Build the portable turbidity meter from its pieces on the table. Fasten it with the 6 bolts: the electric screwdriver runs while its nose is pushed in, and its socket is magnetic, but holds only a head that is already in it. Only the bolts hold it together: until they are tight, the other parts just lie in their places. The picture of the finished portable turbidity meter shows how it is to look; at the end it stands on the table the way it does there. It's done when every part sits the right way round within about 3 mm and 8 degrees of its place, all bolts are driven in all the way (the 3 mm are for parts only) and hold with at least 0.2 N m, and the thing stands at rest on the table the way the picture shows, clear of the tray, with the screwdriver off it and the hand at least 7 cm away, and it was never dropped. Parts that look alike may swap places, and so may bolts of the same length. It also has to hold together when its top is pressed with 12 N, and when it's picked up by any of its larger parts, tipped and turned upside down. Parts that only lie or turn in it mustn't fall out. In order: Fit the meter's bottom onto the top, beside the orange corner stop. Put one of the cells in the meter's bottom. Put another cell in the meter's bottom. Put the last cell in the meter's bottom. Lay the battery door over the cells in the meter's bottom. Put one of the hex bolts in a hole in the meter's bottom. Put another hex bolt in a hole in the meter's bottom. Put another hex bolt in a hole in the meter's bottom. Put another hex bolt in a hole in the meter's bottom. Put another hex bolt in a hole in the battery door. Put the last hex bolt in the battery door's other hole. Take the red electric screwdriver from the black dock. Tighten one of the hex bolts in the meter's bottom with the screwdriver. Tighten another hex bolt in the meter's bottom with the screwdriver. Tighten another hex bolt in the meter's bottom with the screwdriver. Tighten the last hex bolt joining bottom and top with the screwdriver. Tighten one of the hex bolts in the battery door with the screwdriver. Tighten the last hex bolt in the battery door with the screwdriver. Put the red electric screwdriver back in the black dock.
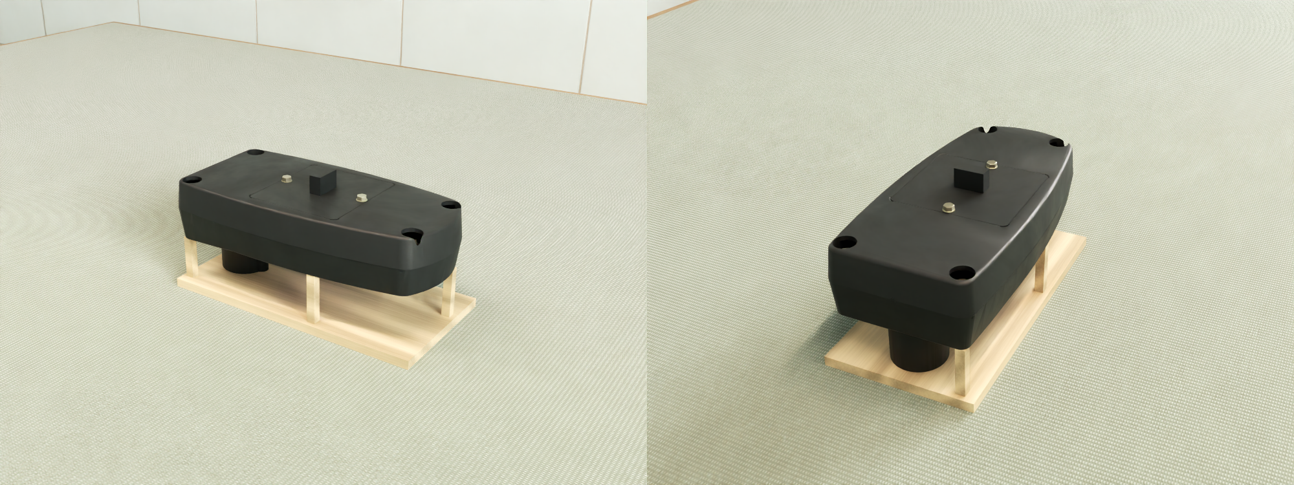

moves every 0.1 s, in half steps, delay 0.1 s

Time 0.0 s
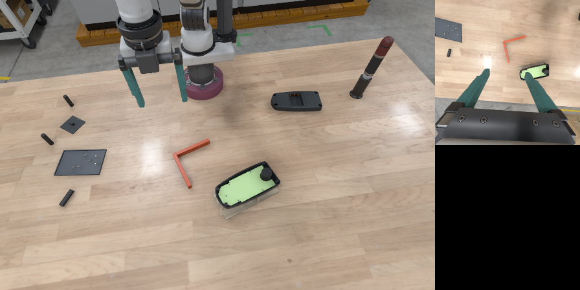C556 R467597346500600498599501514080

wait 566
R500498500
R503490501
R507480506
R522474517
R539478530502502499500
R561492545504504500500
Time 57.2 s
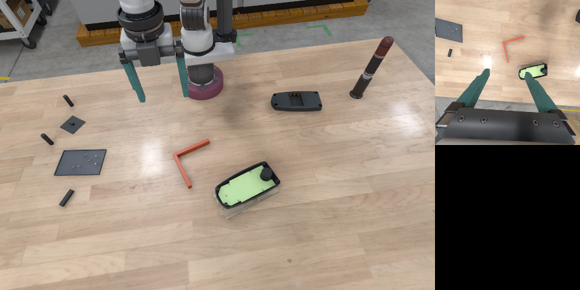C556 R470593348499600498599501514080

R576510556504504500500
R580528561504504500500
R579542559
R578550558506504498500
R580554557506504498500
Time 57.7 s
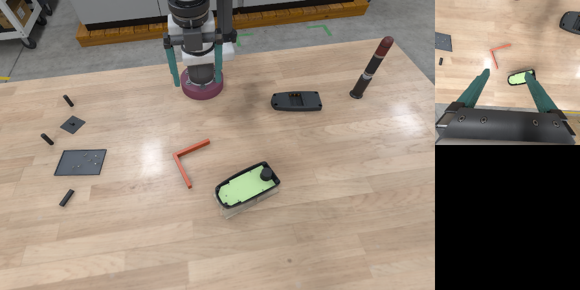C556 R489599363498600501599502510080

R578556558506504498500
R576558558
R574560557506504498500
R573560555506504498500
R571560556505504496500
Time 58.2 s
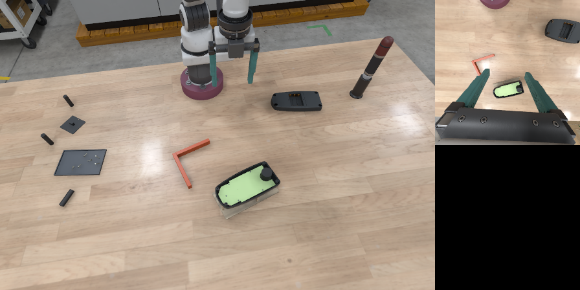C556 R508613377498600504600502507080

R569560557505504496500
R570560559506504498500
R572562558504504499500
R572566558503504497500
R572566558505504496500
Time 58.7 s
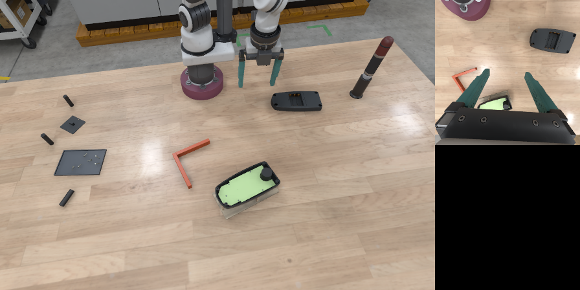C556 R527629392498600507600502504080

R572564558505504496500
R569564557506504498500
R567566557506504498500
R564566554505504496500
R556562549
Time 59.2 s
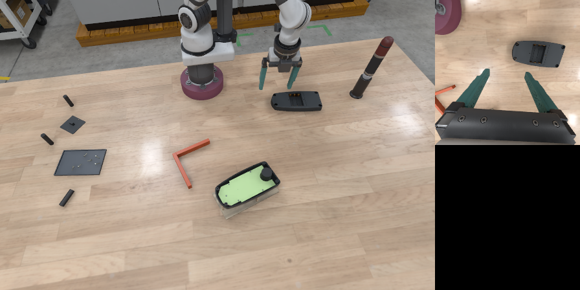C556 R544646407498599511600502500080

R543556539503502497500
R527544526503502497500
R514532514
hold
hold
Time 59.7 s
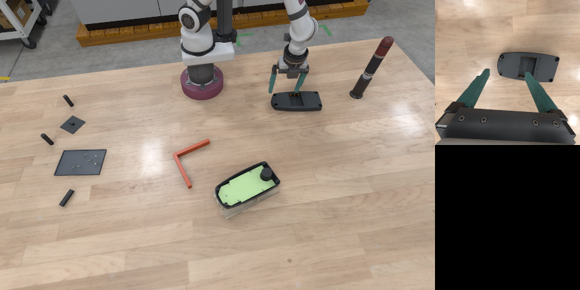C556 R552658415499599513600501499080

R502500499
hold
hold
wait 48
R500504500
R500516500
